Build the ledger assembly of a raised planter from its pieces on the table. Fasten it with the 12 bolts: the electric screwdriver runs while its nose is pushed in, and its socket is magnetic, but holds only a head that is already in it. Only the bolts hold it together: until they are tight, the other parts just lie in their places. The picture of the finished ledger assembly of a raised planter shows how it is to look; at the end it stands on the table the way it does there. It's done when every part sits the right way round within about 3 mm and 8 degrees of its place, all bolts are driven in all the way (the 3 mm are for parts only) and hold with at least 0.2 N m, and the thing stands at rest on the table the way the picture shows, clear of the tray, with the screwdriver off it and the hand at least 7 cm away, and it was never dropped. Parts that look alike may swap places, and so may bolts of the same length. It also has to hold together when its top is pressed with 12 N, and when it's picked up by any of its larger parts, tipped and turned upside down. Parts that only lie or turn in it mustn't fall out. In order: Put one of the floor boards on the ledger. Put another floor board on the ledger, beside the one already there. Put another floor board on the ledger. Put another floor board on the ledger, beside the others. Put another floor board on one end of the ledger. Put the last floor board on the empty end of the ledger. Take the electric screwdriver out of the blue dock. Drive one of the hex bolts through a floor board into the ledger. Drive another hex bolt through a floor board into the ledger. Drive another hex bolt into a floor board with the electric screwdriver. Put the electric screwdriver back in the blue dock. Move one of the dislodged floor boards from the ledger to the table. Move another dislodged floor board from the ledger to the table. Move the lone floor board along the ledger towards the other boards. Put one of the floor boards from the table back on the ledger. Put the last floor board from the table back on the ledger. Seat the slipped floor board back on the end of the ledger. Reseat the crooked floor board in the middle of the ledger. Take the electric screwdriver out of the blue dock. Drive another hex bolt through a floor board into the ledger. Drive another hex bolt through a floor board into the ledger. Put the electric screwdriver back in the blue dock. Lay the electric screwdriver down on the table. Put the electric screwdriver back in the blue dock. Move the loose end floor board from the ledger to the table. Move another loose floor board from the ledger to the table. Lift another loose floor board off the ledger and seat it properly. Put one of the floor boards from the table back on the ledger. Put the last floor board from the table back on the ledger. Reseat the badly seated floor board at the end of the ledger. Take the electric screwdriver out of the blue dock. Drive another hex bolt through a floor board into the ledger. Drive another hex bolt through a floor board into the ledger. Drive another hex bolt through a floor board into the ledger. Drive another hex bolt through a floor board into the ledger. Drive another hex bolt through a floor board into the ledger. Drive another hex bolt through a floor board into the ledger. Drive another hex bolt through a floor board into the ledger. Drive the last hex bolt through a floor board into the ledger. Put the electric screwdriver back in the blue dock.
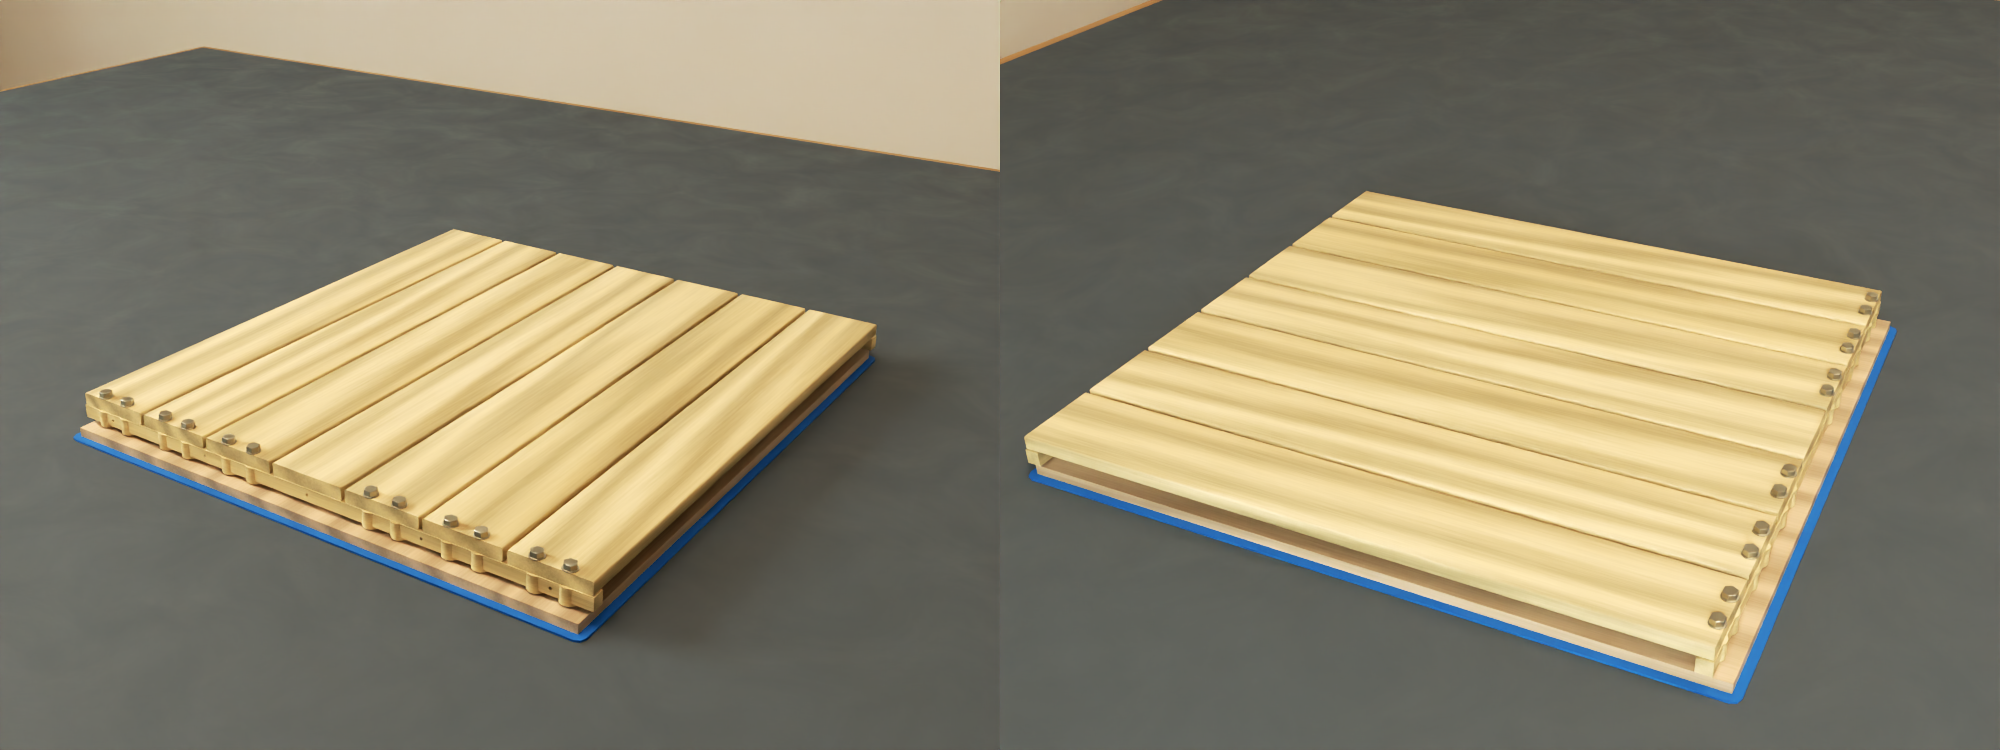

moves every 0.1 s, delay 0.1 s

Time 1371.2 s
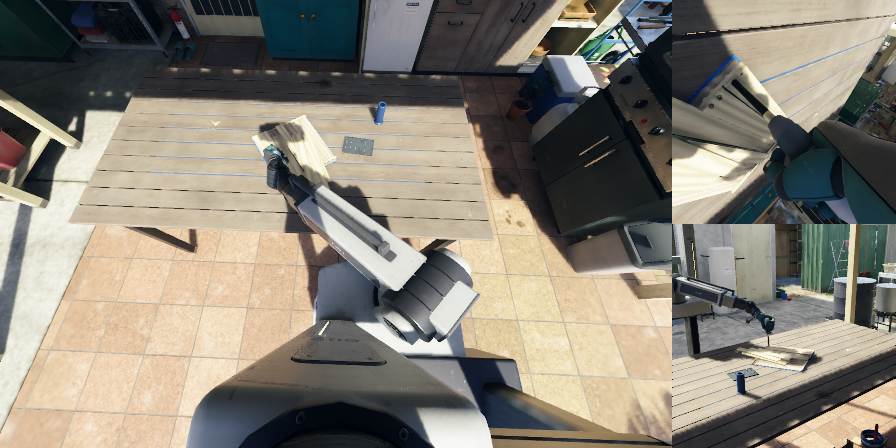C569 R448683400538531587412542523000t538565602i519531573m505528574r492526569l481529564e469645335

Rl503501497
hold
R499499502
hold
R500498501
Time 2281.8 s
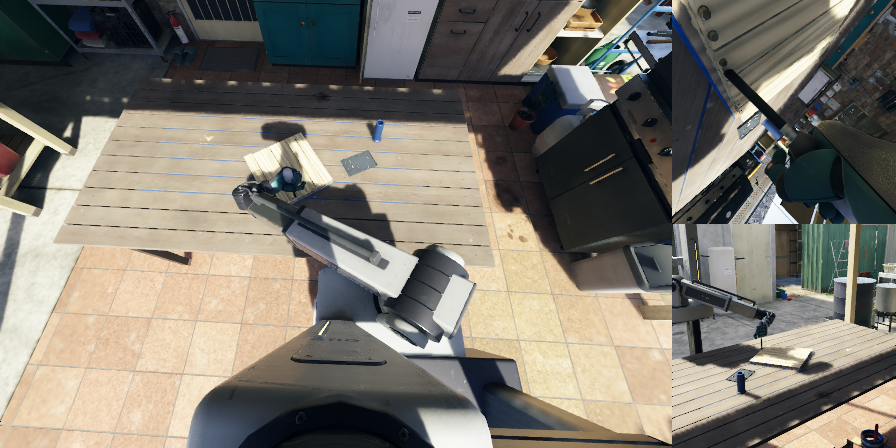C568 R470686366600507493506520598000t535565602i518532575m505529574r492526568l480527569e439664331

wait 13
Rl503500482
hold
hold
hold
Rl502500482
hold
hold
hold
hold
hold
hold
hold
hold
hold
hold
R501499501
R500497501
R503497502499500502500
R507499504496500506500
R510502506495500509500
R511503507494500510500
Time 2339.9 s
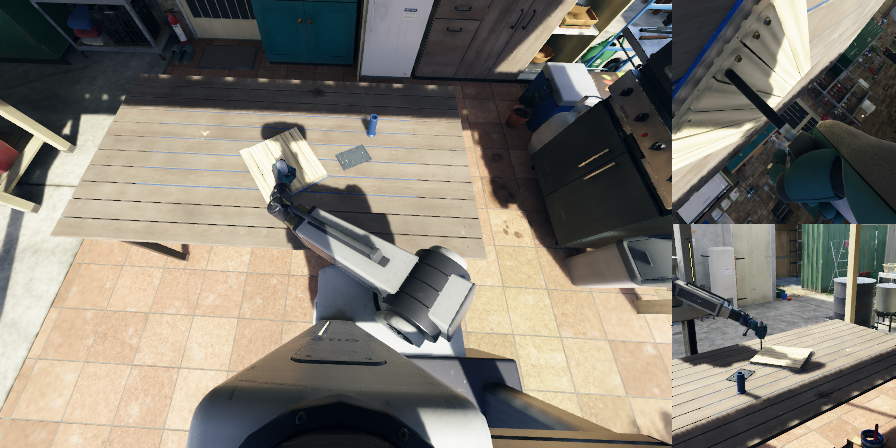C569 R464690387558506581419521555000t535565602i518532575m505529574r492526568l480527569e475666318

R502500499500505500500
R502500499500504500500
hold
Rl502500483
R501500502500498500500
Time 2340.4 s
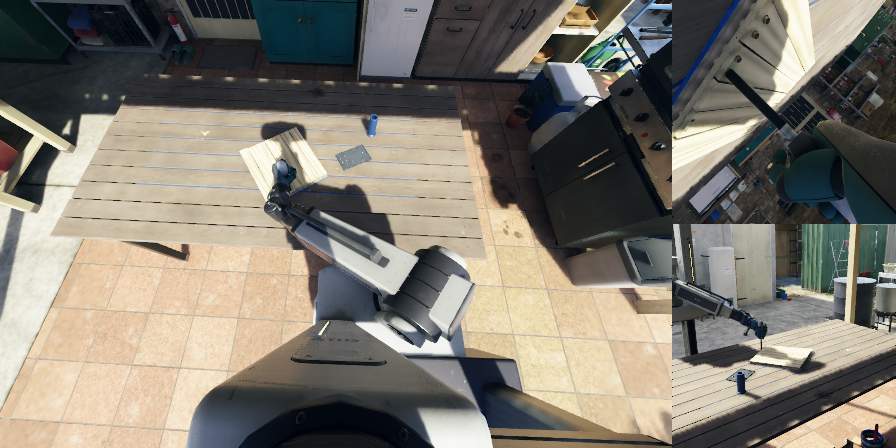C569 R465690387561506579422520559000t535565602i518532575m505529574r492526568l480527569e473666318

R500500502500496500500
R500500503500495500500
R499500503500495500500
R499500502500495500500
R499500502500495500500
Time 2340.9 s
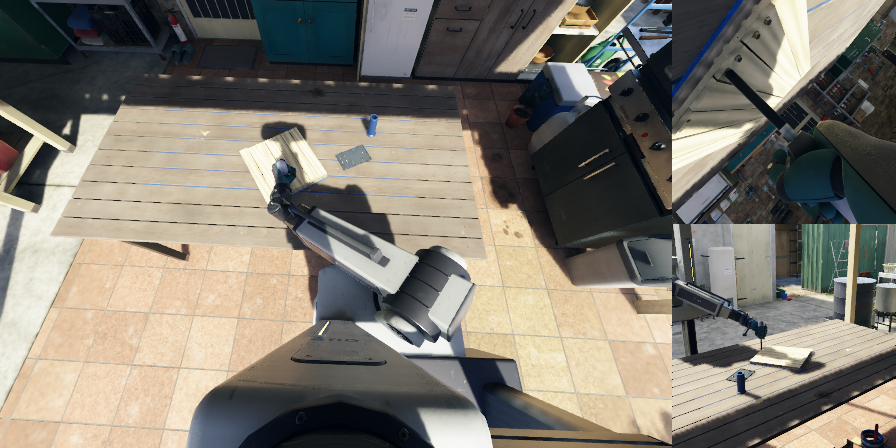C569 R464690388554506584417521552000t535565602i518532575m505529574r492526568l480527569e477666318

R499500501500495500500
R499500501500496500500
R501500501
R502500501500500500500
R503500500500502500500
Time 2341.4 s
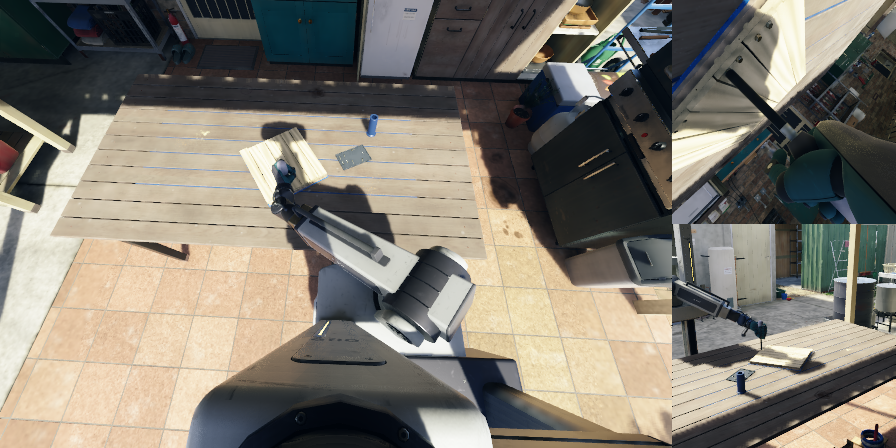C569 R463690388550506586415521548000t535565602i518532575m505529574r492526568l480527569e479666318

R503500500500504500500
R502500501500505500500
R501500501500504500500
Rt499502500
R501500500l503500483
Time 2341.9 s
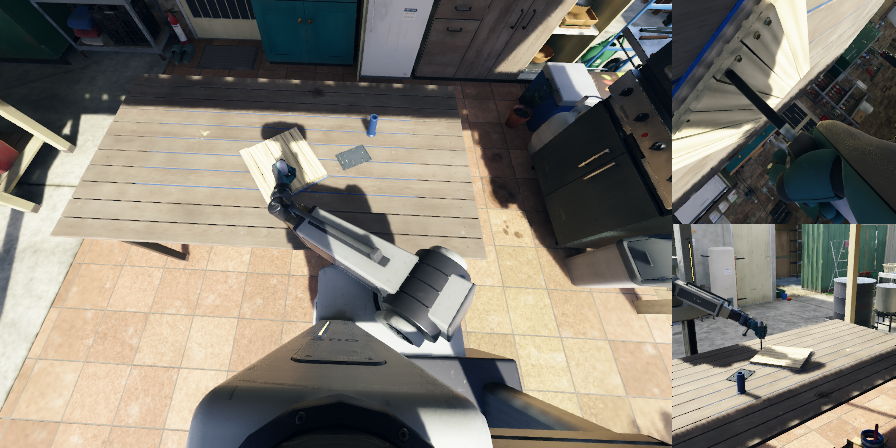C569 R464690388556506583418520553000t535565602i518532575m505529574r492526568l480527569e476666318

hold
hold
hold
Rt499502498
hold
hold
Rl502500483
hold
hold
Rt498502499
hold
hold
hold
Rt499502499
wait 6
R501500501500502500500
R501500500500504500500
R501500499500505500500
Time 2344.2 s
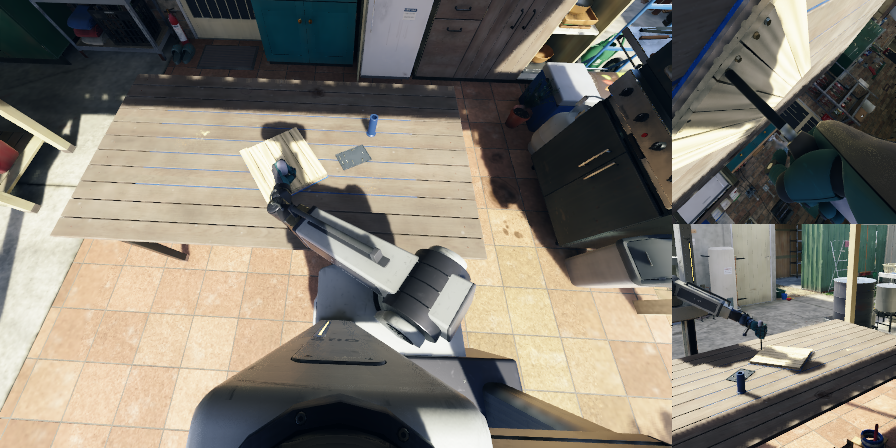C569 R464690387559506581420520556000t535565602i518532575m505529574r492526568l480527569e475666318

R502500499500505500500
R502500499
R502500500
R501500501500499500500r500502485
R501500502500497500500
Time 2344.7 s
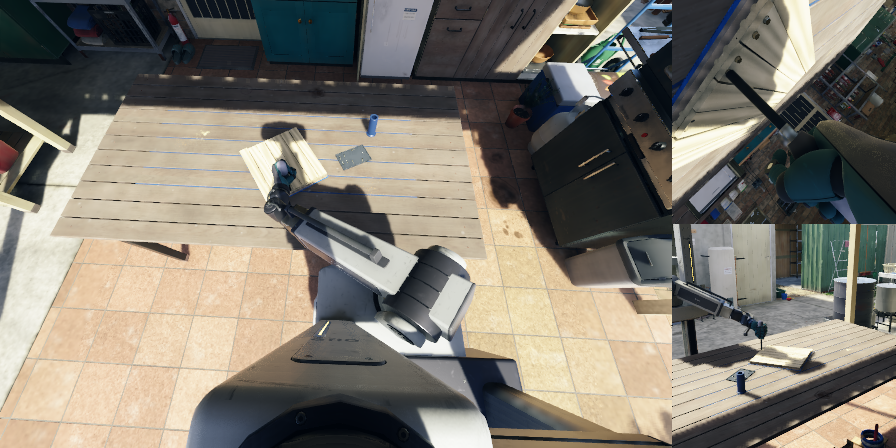C569 R465690387561506579422520559000t535565602i518532575m505529574r492526568l480527569e473667318

R500501503499495500500
R499501503499495500500
R499499502500495500500l503500483
R499499502500495500500
R499500502500495500500
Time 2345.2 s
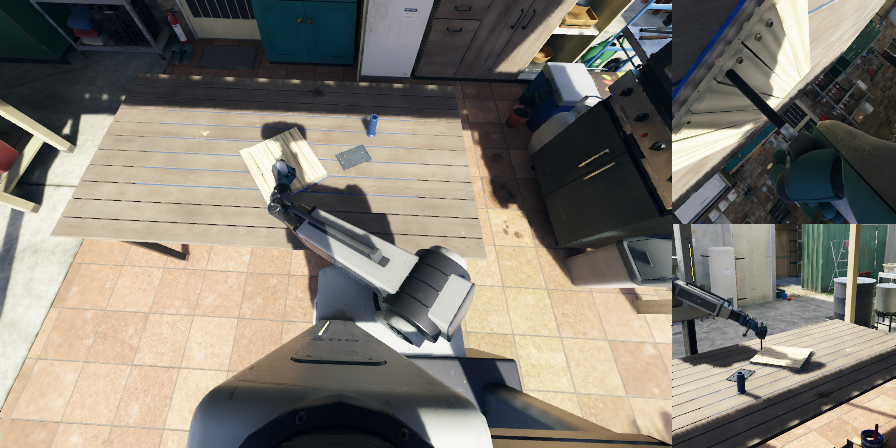C569 R463691388554506584417520552000t535565602i518532575m505529574r492526568l481527569e477667318

R499500501499495500500
R500501500l502500483
hold
R502501500500501501500
R503501501500503500500
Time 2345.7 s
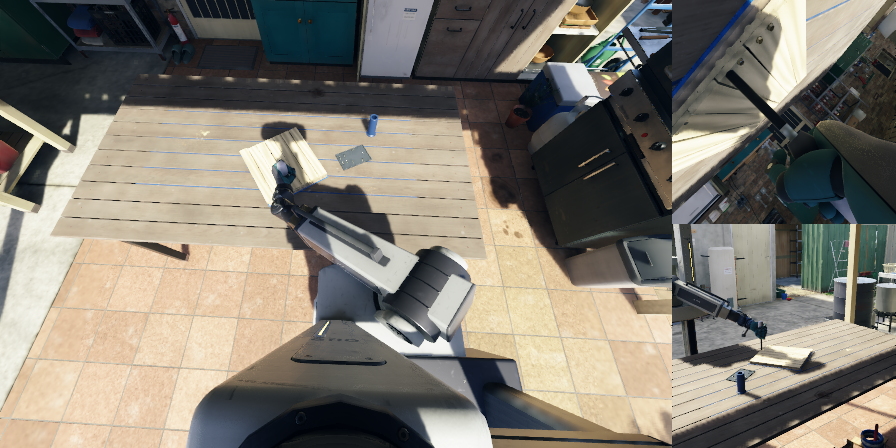C569 R463691388551506586415520549000t535565602i518532575m505529574r492526568l480527569e478667318

R503500501500504500500
R502500501500505500500
R502500500
R501500500
hold
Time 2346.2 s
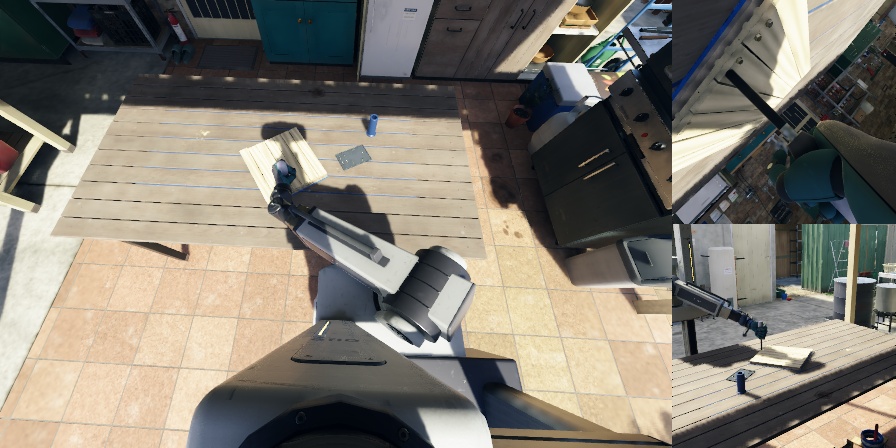C569 R464691387556506583418520554000t535565602i518532575m505529574r492526568l480527569e476667318

hold
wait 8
Rl502500483
R500500501500497500500
R499500502500494500500
R498500503500492500500r499502486
